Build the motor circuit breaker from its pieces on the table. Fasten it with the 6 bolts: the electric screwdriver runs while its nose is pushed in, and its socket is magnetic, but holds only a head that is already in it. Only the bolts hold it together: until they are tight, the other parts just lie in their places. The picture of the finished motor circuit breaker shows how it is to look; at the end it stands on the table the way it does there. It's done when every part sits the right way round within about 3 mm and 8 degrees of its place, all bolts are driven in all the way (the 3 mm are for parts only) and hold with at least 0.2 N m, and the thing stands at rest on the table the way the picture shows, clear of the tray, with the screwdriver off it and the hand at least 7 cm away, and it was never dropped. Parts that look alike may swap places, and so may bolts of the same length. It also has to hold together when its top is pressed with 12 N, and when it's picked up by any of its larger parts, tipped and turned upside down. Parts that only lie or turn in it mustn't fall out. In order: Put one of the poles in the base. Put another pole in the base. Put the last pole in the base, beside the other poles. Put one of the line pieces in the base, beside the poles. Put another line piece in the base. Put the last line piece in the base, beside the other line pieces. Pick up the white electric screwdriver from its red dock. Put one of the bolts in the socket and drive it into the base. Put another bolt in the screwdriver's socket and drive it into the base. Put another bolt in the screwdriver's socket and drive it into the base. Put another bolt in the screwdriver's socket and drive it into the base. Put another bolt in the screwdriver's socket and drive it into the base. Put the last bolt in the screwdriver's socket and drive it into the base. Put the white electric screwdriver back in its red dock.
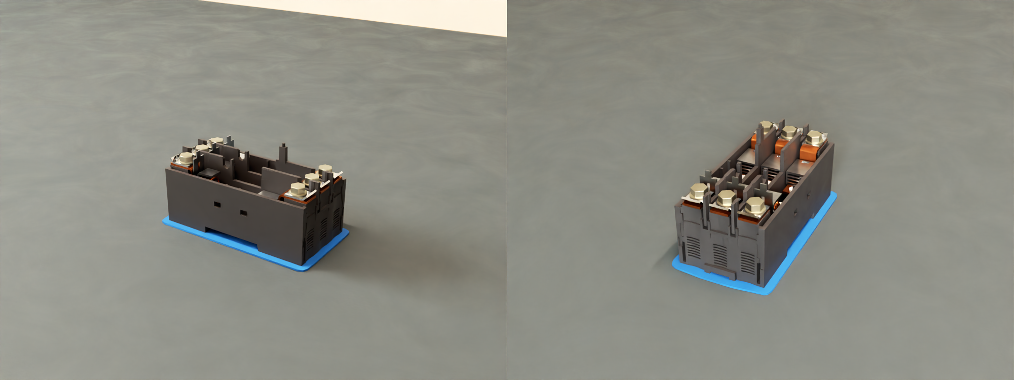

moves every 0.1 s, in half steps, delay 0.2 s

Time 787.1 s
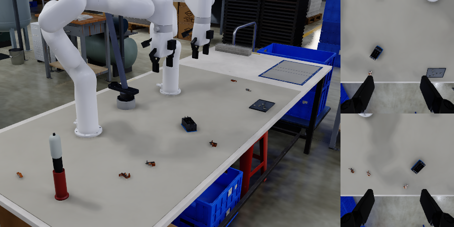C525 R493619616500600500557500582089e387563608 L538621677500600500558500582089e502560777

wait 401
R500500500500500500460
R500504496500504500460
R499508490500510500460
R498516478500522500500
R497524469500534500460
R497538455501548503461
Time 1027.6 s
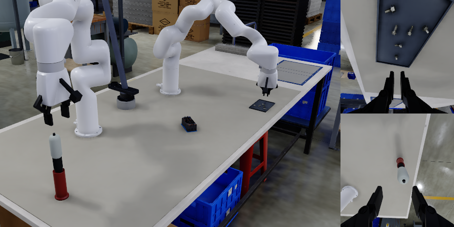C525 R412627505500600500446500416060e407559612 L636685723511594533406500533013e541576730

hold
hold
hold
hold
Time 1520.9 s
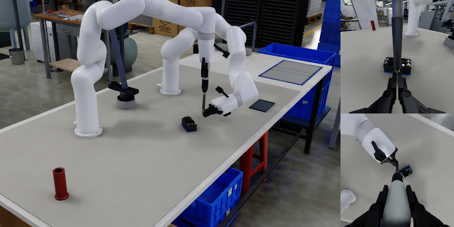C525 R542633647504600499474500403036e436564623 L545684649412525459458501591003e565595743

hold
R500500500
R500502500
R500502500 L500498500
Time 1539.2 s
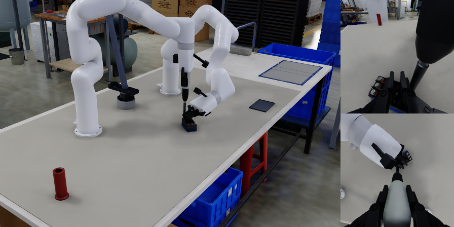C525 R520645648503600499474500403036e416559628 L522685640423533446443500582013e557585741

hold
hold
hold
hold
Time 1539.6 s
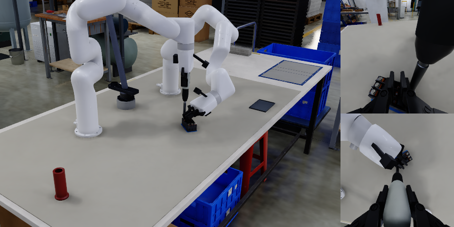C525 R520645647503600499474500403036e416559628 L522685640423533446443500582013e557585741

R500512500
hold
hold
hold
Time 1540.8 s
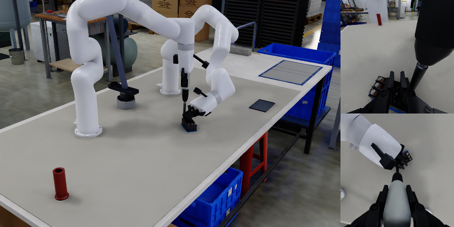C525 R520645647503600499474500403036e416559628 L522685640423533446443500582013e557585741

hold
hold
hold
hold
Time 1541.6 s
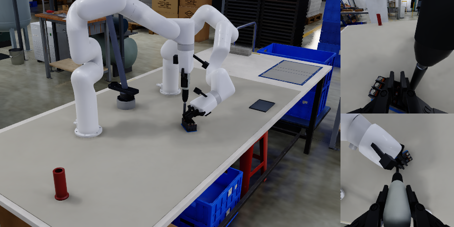C525 R520646647503600499474500403036e416559628 L522685640423533446443500582013e557585741

hold
hold
hold
hold
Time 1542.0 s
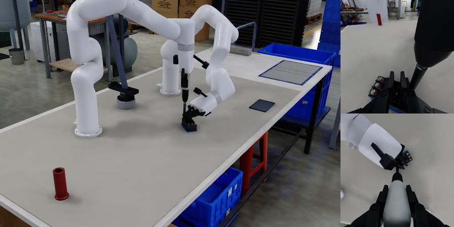C525 R520646648503600499475500403036e416559628 L522685640423533446443500582013e557585741

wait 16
L500502500
L500504500
R498508499 L500506500
R497506501 L500508500
R498502499
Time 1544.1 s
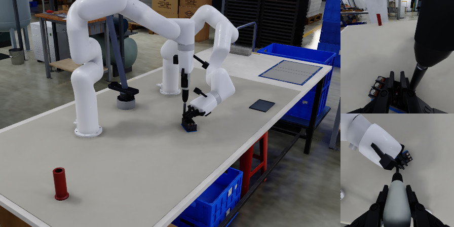C525 R520646648503600499474500403036e416559628 L522685640423533446443501582013e557585741

R498498499
R498490499
R499482502
R500470500
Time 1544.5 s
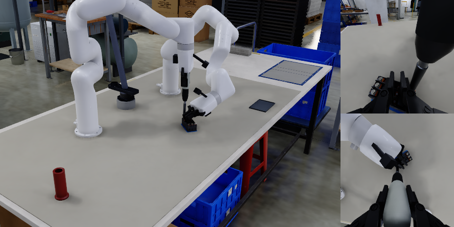C525 R520645647503600499474500403036e415559628 L522685640422533446443501582012e557585741

R502462501
R501470498
R503476499
R501486498
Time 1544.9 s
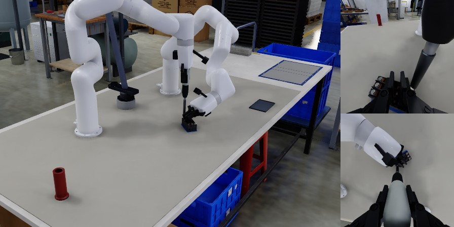C525 R519640648504600499474500403036e414558629 L522685640422533446443501582012e558585741

hold
hold
hold
hold
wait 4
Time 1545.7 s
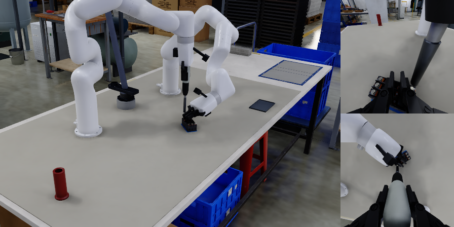C525 R520637647504600499474500403036e413558629 L522685640422533446443501582013e558585741

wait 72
R497494496 L499504502
R492490489 L499502502
R483484477500502500500 L503496504
R472478464500504500500 L506488506
R460468451 L515478510
R451462439500504500500 L519470515
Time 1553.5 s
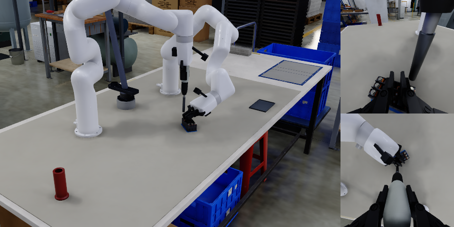C525 R518636645504600499473500404036e411558629 L522685641422533446443501582013e557585741

R444460427500506500500 L535466524
R443460424500506500500 L546464529
R441462420499506502500 L555462537
R441464420499506502500 L562462541
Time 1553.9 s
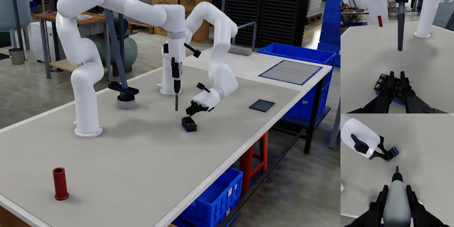C525 R508629632505600499470501404036e398559632 L527679644423534446443501582013e554580745

R443468421499506502500 L567464545
R445468418500506500500 L567468548
R447470412500506500500 L560474544
R454474409499506502500 L549482536
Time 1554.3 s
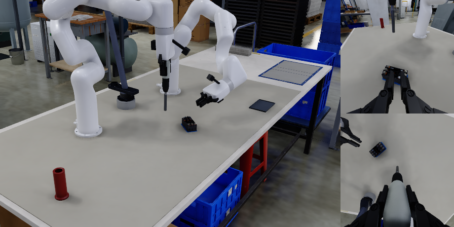C525 R495621615504600499466500406036e387562635 L540671653423534446443501582013e550575751

R456476405499506502500e494502494 L532488524
R457476406500506500500 L525494516
R455478407 L513496509
R449482409499504502500
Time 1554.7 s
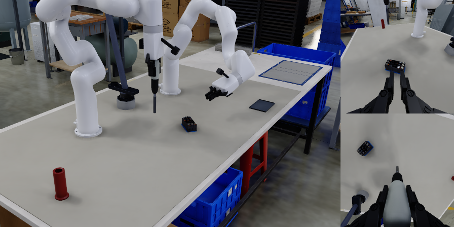C525 R484616596504600499462500407036e383563636 L551667661423534446443501582013e549574755

R444484415500506500500
R436486417500506500500
R427492420500506500500
R426494426498506499500
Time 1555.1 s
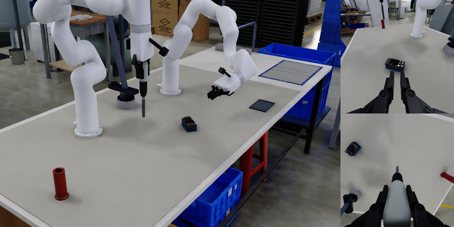C525 R474612576504600499459501409036e383563635 L552666662423534446443501582013e549574756

R424496430498506499500
R423498431499506502500
R422502430499506502500
R423506433500506500500
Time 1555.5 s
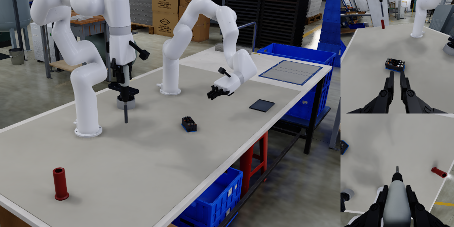C525 R457611560505600498455501411036e381564637 L552666662423533446443501582013e549574756

R424508427500506500500
R433508423500506500500
R438508421500506500500
R437510416499506502500
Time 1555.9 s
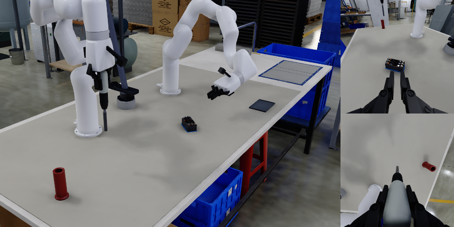C525 R440613544504600498451501413036e383563635 L552666662423533446443501582013e549574756

R438512417497506501500
R440516418498506499500
R443520421
R443524421500504500500
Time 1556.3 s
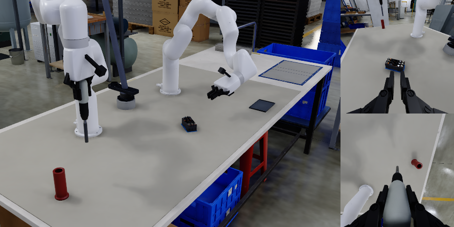C525 R427615526504600498447500415036e390560628 L552666662423534446443501582013e549574756

R449522431499506502500
R458518443
R473512458497502501500
R481508472498502499500
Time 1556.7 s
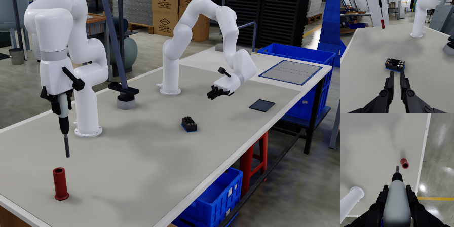C525 R414620510504600499444501417036e401559617 L552666662423534446443501582013e549574756

R490502485
R494500494
hold
hold
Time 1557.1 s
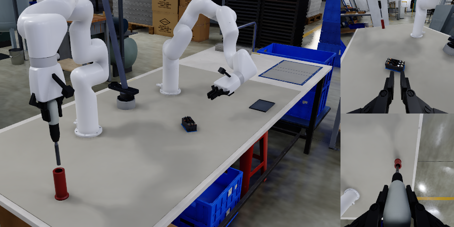C525 R410623503504600498443500418036e407559612 L552666662423534446443501582013e549574756

hold
hold
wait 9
R500502500
R500506500
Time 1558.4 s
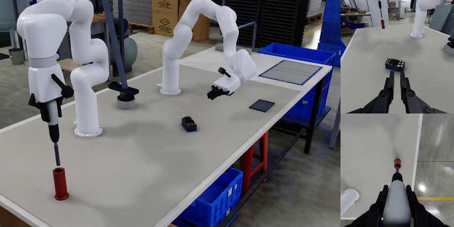C525 R410623503504600498443500418036e407559611 L552666662423533446443501582013e549574756

R500516500
R500522500
R500526500
R499528497
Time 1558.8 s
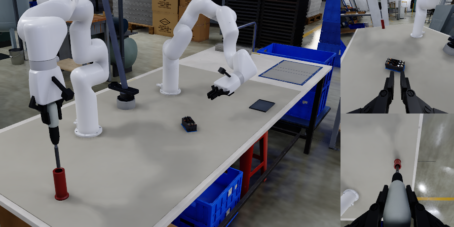C525 R410625503504600498443500418036e407559611 L552666662423533446443501582013e549574756

R499536497
R499544497
R501552498
R501556498
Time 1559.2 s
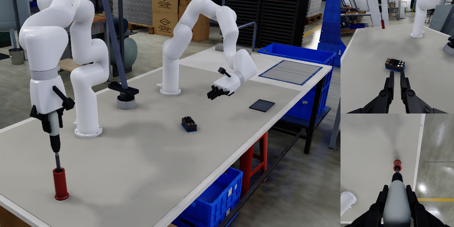C525 R410633503504600498443501418036e408559611 L552666662423533446443501582013e549574756

R499556502
R498552504
R497540501
R500526500
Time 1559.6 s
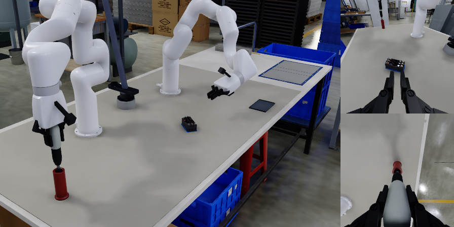C525 R409645503504600498443501418036e410560608 L552666662423533446443501582013e549574756

R498510499
hold
hold
hold
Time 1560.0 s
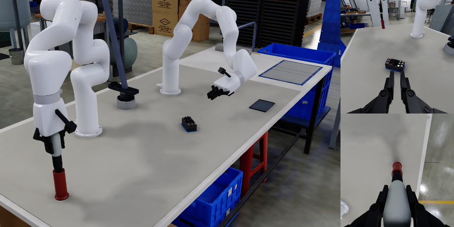C525 R409651503504600498443500418036e412560607 L552666662423533446443501582013e549574756

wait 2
R500498500
R500502500
R500506500
R502508501
R502508501
R500508500
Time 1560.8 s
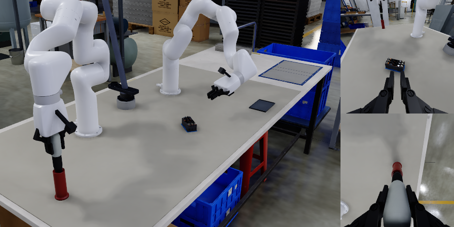C525 R409651503504600498443500418036e412560607 L552666662423533446443501582013e549574756

R500508500
R500498500
hold
hold
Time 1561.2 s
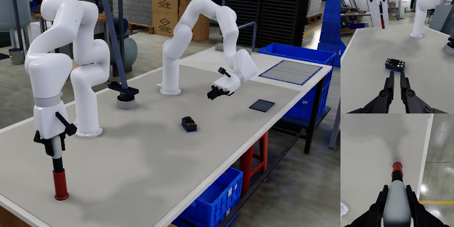C525 R409653503504600498443501418036e413560606 L552666662423533446443501582013e549574756

hold
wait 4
R501500498500500500522
hold
hold
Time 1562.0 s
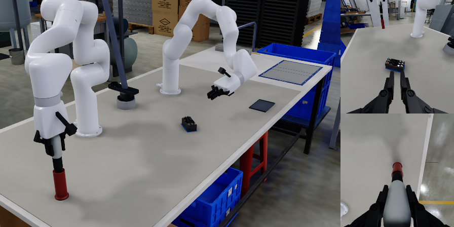C525 R409653503504600498443500418036e412560606 L552666662423533446443501582013e549574756

hold
hold
hold
R501498503
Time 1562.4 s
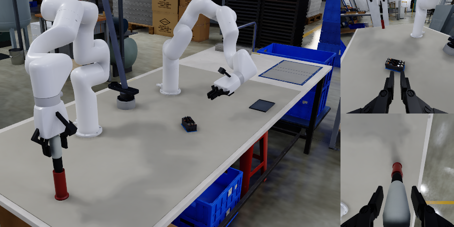C525 R410653503504600498443500418059e412560606 L552666662423533446443501582013e549574756

R501492503
R500480500
R498464499
R497452501
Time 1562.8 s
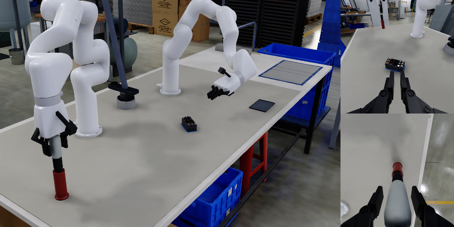C525 R410652503504600498443500418059e412560607 L552666662423533446443501582013e549574756

R497442501
R497436501
R498436504
R498444504
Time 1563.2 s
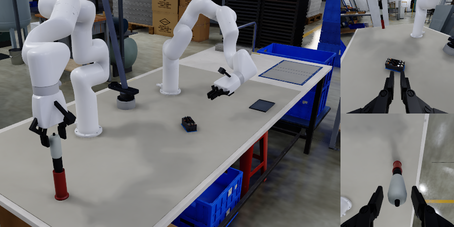C525 R409643503504600497443500418058e409559609 L552666662423533446443501582013e549574756

R499462502
R501474498
hold
R500498500
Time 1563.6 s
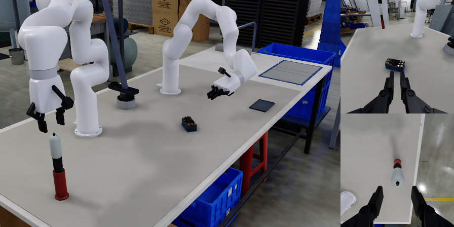C525 R409631504504600497443500418058e407559612 L552666662423533446443501582013e549574756

hold
hold
hold
hold
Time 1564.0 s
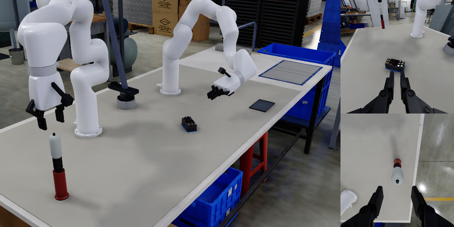C525 R409629503504600498443500418058e407559612 L552666662423533446443501582013e549574756

hold
hold
hold
hold
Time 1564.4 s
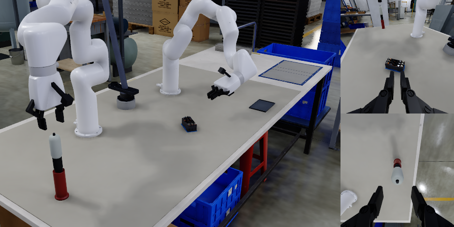C525 R409629503504600498443500418058e407559612 L552666662423533446443501582013e549574756

hold
hold
hold
hold
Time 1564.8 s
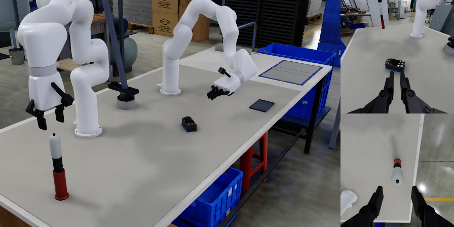C525 R409629503504600498443500418058e407559611 L552666662423533446443501582013e549574756

done
